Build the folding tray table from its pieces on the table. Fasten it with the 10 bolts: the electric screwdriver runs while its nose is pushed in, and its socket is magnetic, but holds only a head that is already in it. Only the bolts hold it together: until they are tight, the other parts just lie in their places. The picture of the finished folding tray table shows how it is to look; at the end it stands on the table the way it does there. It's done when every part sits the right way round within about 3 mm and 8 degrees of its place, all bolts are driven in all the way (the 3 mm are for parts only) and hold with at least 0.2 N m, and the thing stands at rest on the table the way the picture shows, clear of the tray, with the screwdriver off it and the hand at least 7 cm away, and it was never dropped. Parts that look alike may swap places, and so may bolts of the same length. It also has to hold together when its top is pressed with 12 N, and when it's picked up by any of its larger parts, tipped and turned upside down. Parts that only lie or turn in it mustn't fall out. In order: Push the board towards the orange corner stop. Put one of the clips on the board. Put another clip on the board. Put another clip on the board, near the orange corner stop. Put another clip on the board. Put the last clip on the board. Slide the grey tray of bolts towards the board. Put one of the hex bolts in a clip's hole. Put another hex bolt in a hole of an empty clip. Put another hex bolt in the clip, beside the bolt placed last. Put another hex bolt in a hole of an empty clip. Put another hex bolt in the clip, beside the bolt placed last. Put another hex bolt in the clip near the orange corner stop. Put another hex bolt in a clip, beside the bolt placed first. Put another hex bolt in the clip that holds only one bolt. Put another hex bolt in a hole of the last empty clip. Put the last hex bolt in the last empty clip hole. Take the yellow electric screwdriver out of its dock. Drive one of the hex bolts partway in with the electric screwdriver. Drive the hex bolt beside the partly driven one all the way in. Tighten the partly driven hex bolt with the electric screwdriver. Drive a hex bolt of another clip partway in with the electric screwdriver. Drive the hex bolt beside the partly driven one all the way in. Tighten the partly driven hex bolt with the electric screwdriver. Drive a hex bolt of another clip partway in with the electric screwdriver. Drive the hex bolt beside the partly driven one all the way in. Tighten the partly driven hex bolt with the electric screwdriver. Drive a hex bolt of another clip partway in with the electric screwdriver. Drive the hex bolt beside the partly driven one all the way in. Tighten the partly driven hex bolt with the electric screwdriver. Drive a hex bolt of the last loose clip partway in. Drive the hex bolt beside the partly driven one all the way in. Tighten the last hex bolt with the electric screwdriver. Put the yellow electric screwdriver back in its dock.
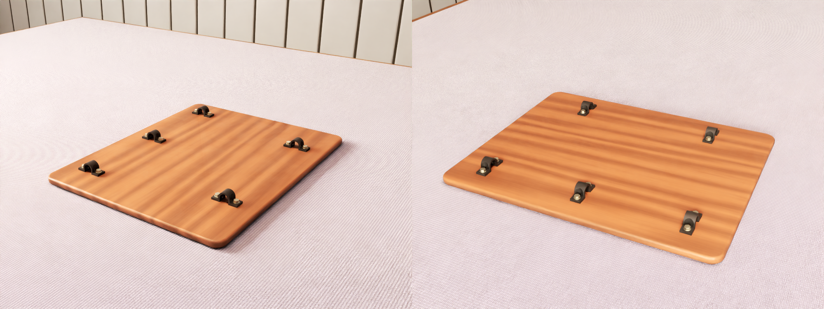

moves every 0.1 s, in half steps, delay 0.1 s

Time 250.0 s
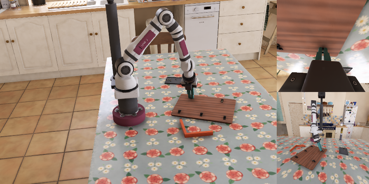C527 R561702613514593535407500537006

hold
hold
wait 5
R500502500
hold
R500502500
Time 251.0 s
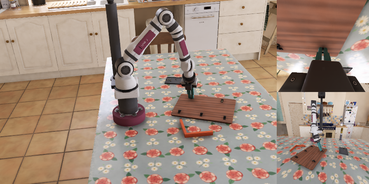C527 R561702613514593535407500537006

R500502500
R500502500
R500502500
R500502500
R500504500
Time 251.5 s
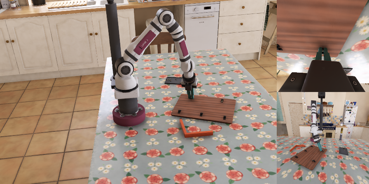C527 R561703613514593535407500537006

hold
hold
R500502500500500500500
hold
hold
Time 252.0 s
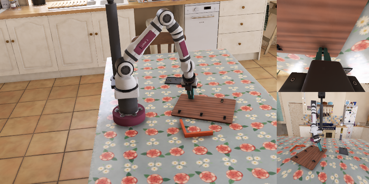C527 R561703613514592535407500537006

hold
hold
hold
hold
hold
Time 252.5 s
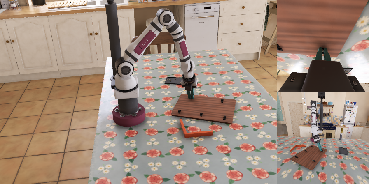C527 R561703613514592535407500537006

hold
hold
hold
hold
hold
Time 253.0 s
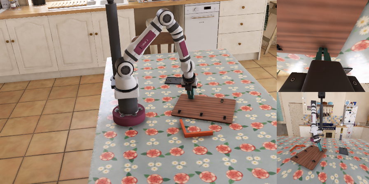C527 R561703613514592535407500537006

R500500500
hold
R500498500
R500498500500500500514
R500498500500500500505
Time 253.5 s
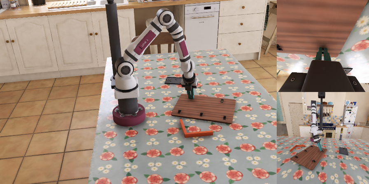C527 R561703613514593535407500537006

hold
R500500500
R500502500
hold
R500502500
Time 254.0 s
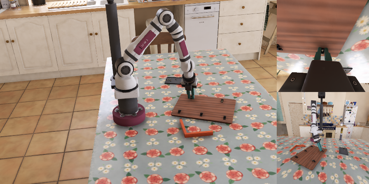C527 R561703613514593535407500537011

hold
R500498500
R500494500
R500488500
R500484500
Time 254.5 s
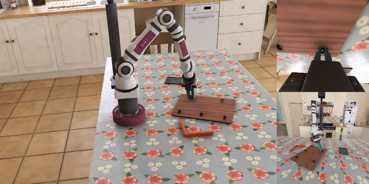C527 R561702613514593535407500537011

R500482500
R500484500
R500490500
R500496500
hold
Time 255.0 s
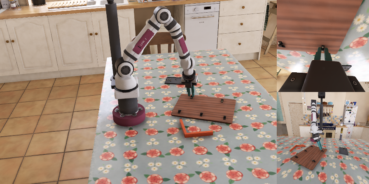C527 R561699613515592535407500537011

hold
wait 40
R500498502
R501494506
R503492516498496502500
R504490528496492503500
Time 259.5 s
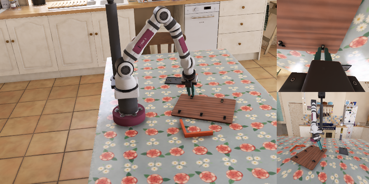C527 R561698613515592535407500537011

R503488544495488503500
R504488560491484504500
R503490575489482504500
R501490586486480503500
R497492595486478503500
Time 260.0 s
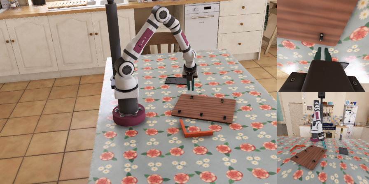C527 R562695627508595530403500526011

R492494600484476503500
R486498603484476503500
R480500602486476501500
R476504601486478501500
R472508602486478501500
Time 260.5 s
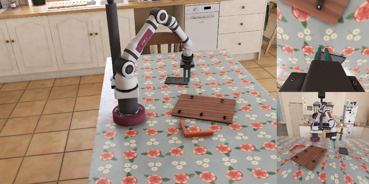C527 R559694653501599516400500505011

R469512600487478498500
R466514593487478498500
R465516579490482500500
R468520562494486499500
R476524542496492499500
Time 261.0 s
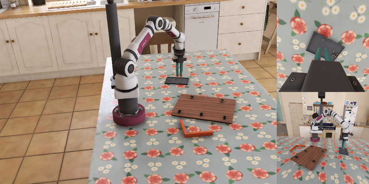C527 R551697677499600503401500486011

R486526521498496500500
R493522507
R498514502
R500508500
hold
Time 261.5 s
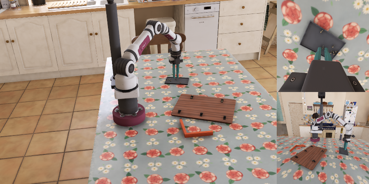C527 R547702683500600500402500482011

hold
hold
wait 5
R498504498500498500500
R496508499
R496510501
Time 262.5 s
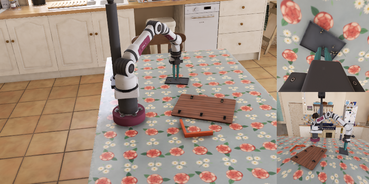C527 R547703682500600501402500481011

R498510500
R500510500
R500512500
R500510500
R500510500
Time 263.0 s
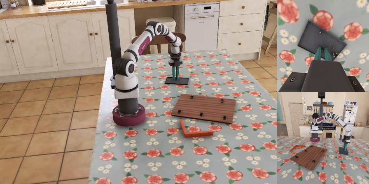C527 R547706682500600500402500481011

R500500500
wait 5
R500500500500500500489
hold
hold
hold
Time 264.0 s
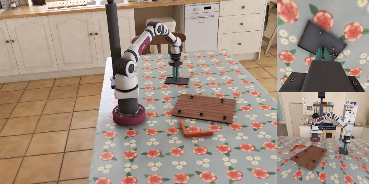C527 R547706682500600500402500481006

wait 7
R500496502
R500494502500498500500
R500492502500488500500
R500490502500476500500
R500490500500462500500
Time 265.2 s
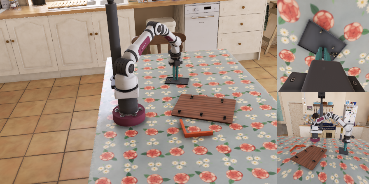C527 R547705683500600500403500476006

R502492500500448500500
R502496500500434500500
R500500500500426500500
R500502498500426500500
R502502500500430500500
